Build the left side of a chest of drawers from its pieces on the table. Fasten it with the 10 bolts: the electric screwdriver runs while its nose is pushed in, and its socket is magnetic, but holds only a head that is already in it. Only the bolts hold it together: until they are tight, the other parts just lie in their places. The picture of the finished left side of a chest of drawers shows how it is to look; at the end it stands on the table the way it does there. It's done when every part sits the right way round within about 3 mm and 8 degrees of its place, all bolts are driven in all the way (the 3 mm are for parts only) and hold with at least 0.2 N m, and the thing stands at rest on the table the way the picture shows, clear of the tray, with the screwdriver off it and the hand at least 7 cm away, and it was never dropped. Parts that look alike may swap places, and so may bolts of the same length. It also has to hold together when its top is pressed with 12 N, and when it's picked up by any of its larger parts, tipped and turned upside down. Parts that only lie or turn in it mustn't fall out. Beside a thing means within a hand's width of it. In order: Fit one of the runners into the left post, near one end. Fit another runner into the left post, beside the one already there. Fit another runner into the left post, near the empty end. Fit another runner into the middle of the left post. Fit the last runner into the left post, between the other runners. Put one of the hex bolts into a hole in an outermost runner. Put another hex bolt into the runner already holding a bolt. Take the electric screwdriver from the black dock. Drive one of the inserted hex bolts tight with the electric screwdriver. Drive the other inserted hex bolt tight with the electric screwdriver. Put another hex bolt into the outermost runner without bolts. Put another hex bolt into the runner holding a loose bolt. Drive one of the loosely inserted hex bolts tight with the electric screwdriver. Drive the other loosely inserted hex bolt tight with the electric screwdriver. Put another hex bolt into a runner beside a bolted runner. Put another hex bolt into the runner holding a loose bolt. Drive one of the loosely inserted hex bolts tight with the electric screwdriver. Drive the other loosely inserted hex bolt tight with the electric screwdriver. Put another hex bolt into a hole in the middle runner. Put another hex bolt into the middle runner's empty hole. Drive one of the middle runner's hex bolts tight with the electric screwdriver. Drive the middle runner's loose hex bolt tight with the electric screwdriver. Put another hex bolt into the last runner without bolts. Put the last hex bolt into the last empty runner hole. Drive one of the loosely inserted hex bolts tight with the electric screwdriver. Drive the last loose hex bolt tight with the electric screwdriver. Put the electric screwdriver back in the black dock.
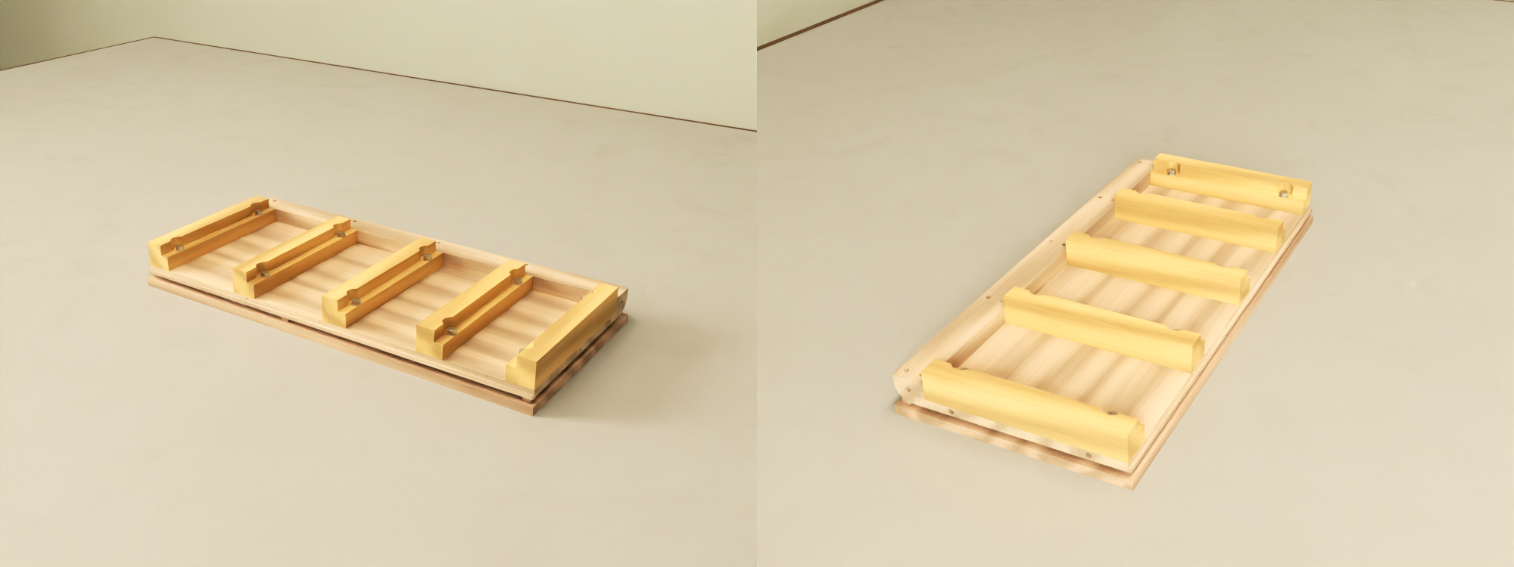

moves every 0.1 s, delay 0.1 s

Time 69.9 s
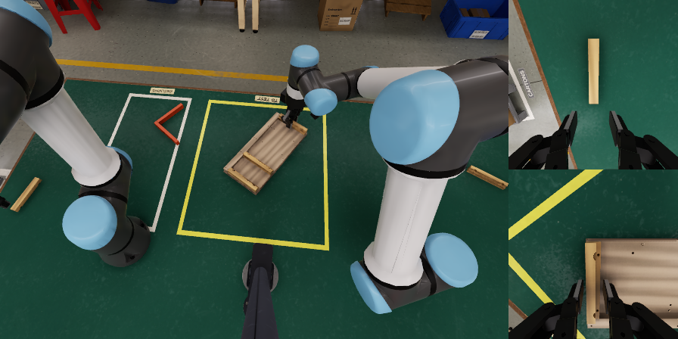C562 R533704408500600500440500420036 L308693322499600500596500471047

R500495500 L506508520
R500490500 L509511528
R500484500 L512515534
R499477500 L513518536
R500470500 L511518529
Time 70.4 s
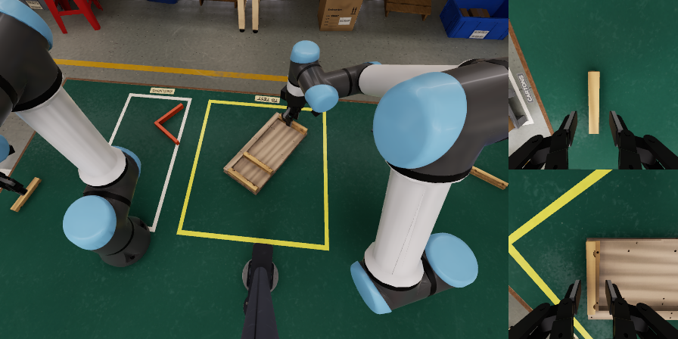C562 R533697408500600501440501420036 L313700338500600499596500471047

R500465500 L508518521
R501465500 L504515512
R501470500 L501512505
R500478500 L500508502
R500487499 L500505501
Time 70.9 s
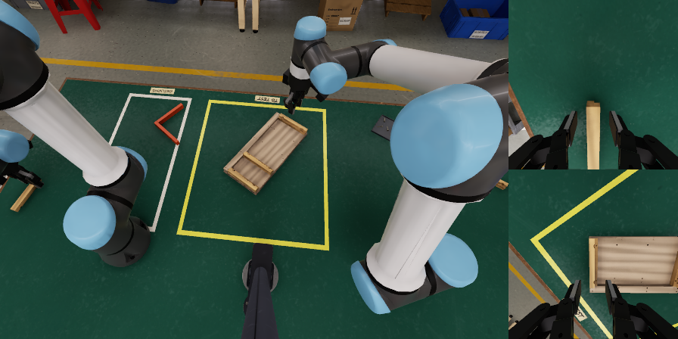C562 R533681408500600501440501420036 L315707344499600500596500471047

R500493500
hold
hold
L500500500500500500463
hold
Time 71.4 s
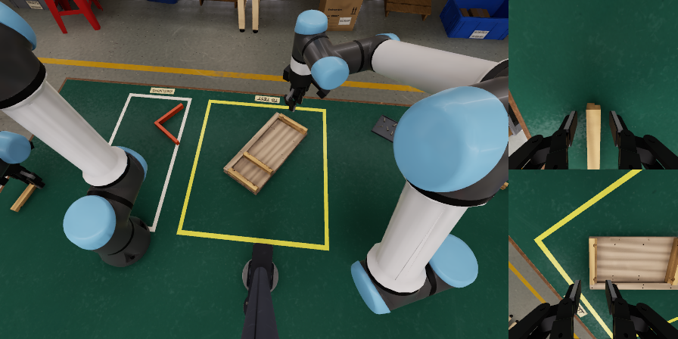C562 R533679408500600500440500420036 L315708344499600500596501471047

hold
hold
hold
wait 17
L500498500
L500495500
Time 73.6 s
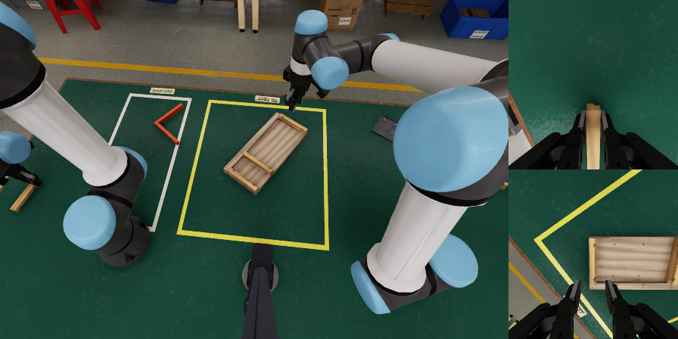C562 R533679408500600500440500420036 L315708344500600500596500471018

L500490500
L502484501
L505480504500499500500
L511480508501498501500
L518481514503497502500
